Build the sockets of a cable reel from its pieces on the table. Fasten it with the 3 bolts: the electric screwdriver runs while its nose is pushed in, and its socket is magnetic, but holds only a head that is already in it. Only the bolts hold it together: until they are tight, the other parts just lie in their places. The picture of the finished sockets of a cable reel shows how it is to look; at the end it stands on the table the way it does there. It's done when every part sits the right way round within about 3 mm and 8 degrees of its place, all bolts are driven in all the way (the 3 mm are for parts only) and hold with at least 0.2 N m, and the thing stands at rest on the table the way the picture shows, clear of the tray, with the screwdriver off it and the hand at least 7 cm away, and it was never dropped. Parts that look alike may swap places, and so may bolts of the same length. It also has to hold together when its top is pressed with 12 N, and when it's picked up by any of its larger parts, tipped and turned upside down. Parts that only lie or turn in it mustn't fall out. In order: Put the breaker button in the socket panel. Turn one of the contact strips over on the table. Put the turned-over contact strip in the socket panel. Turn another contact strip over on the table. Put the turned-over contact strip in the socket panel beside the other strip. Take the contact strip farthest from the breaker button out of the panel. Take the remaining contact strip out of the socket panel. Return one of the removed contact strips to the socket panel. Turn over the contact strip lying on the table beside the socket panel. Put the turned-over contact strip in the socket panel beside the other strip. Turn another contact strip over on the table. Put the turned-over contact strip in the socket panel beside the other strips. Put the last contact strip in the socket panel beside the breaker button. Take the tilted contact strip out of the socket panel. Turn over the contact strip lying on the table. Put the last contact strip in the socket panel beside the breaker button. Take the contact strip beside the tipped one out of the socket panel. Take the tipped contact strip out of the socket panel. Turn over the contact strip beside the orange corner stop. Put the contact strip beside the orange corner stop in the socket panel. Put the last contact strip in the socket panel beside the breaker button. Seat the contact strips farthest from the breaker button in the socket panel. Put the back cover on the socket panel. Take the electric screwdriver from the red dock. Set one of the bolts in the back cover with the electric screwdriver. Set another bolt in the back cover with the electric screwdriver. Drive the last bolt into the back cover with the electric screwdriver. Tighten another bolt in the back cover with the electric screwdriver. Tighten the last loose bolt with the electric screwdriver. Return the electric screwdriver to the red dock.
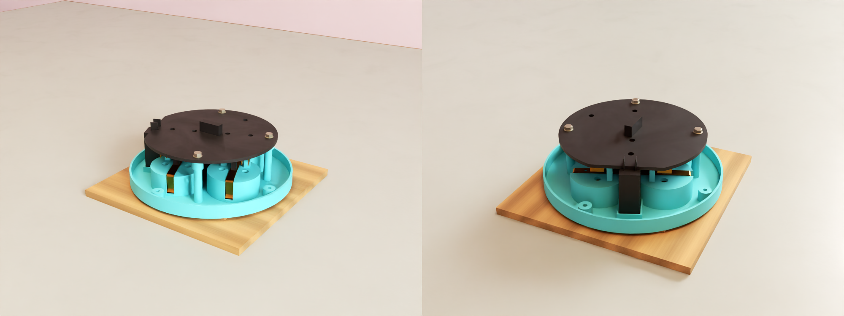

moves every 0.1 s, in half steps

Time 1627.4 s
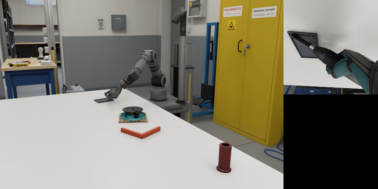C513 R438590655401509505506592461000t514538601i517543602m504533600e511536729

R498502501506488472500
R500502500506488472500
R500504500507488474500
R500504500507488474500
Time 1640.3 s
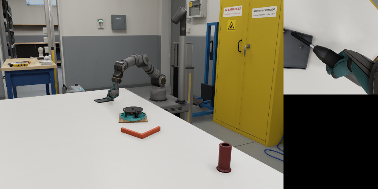C513 R441595650421560487561577481000t514538601i517543603m504532600e497544728

R495498515
R493496516m500499500
R493496516
hold
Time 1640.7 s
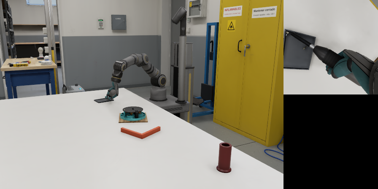C513 R440595652421560487561577481000t513538601i517543603m504532601e496543730

R498496505
hold
hold
Ri499476484
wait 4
R502496504
hold
hold
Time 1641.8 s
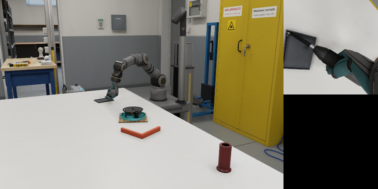C513 R440595652421560487561577481000t513538601i517543602m504532601e496543730

R500498504500502500500
R500496504499504509500
R498494505496508517500
R498492505494510522500
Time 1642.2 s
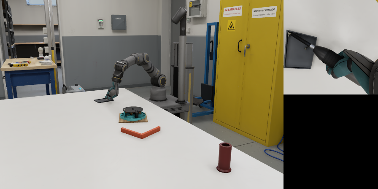C513 R439595653417555488556580479000t513538601i517543602m504532601e498541731

R498490505493512525500
R498490505493512525500
R498490505493512525500
R496492506493512525500
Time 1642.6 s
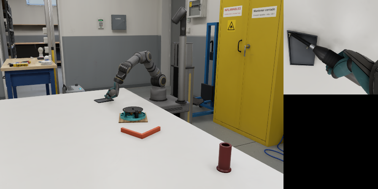C513 R438593653409541492542586472000t513538601i517543602m504532601e502538732

R498492505493514526500
R498492505493512525500
R499490507493512525500
R499490507491512525500
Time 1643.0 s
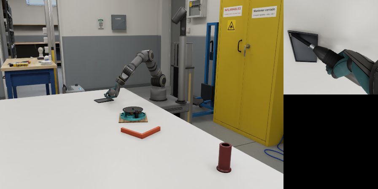C513 R437592654404527498526590466000t513538601i517543602m504532601e506536731

R499492507493512525500
R500492506493512526500
R499492507493512526500
R500492506493512525500
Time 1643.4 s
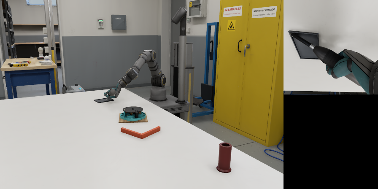C513 R437590655401512503509592461000t513538601i517543602m504532601e510535730

R499492507493512525500
R499492507493512525500
R500492506493512525500
R500492506493514525500
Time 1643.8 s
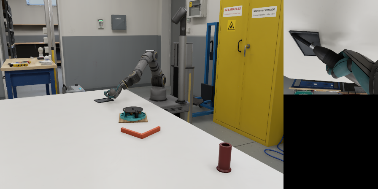C513 R437589656401497510493590457000t513538601i517543602m504532601e513535728

R500492506493514525500
R500492506492512527500
R500492506492512527500
R500492506493512525500
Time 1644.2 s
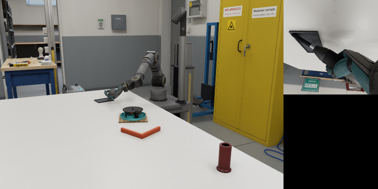C513 R437587657403482518476586454000t513538601i517543603m504532601e515537725

R499492509493512525500
R501494508493512525500
R500494506493512525500
R500496506
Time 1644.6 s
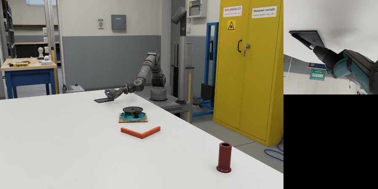C513 R437586658408470525461579453000t513538601i517543602m504532600e517540721

Rt506528483
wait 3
R497498503
hold
hold
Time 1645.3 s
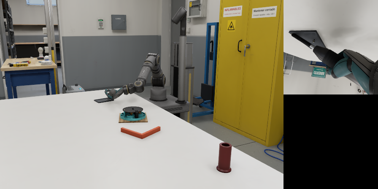C513 R438586658409468526459578453000t514538601i517543602m504532601e517541720

hold
hold
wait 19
R497494503
R497486503
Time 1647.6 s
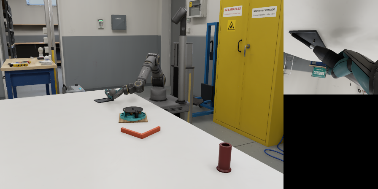C513 R438586658409468526459578453000t514538601i517543603m504532601e517541720

R496476502
R497466499500500500500
R499464498
R500466500
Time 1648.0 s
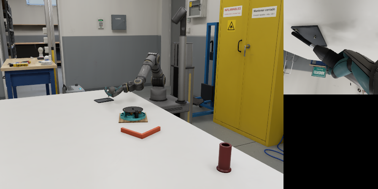C513 R437581658409468526459578453000t514538601i517543603m504532601e517539721

R500474500
hold
hold
hold
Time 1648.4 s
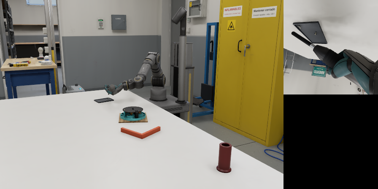C513 R437578657409468526459578453000t514538601i517543603m504532601e517539722

hold
hold
hold
hold
hold
hold
hold
Rt505528483
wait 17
Ri499475484
hold
hold
hold
R501490502
R502480504
R501474502
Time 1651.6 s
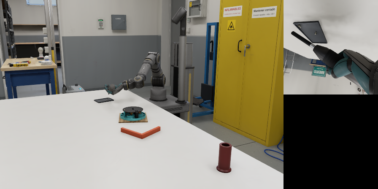C513 R438578657409468526459578453000t514538601i517543603m504532601e517538722

R500476500
R500482500
hold
hold
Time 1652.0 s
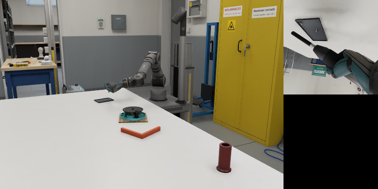C513 R438574657409468526459578453000t514538601i517543603m504532601e518538723

hold
R498498501
hold
hold
hold
hold
hold
hold
hold
hold
Ri499475483
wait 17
R497488503499500498500
R496476506497500497500
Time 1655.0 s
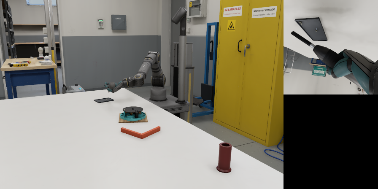C513 R438574657409468526459578453000t514538601i517543603m504532601e518538723

R494464513485500495500
R493460520468500491500
R492464527452500487500
R491476532442500485500
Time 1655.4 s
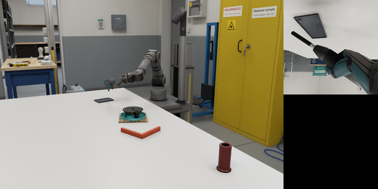C513 R437569660408475530462572442000t513538601i517543603m504532601e518534728

R490482534439500484500
R491486536439500484500
R492486538439500484500
R492486538438500484500
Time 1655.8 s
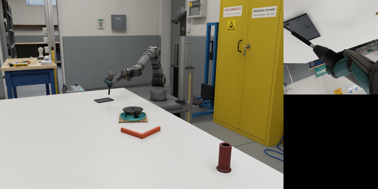C513 R435567665407495535467551420000t513538601i517543603m504532601e519529736

R488486539438500484500
R486484540438500484500
R486486540439500484500
R490486539444500484500
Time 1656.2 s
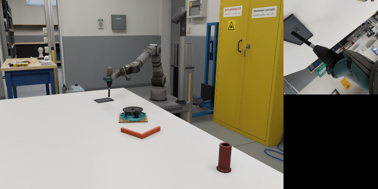C513 R433566672407516533470522407000t513538601i517543603m504532601e521525745

R491490532451500485500
R493492525463500489500
R495496515477500492500
hold
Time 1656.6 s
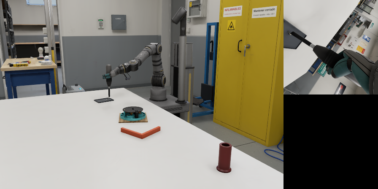C513 R432565676408529528471502404000t513538601i517543603m504532601e523523751

hold
hold
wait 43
R497498503
R489500505
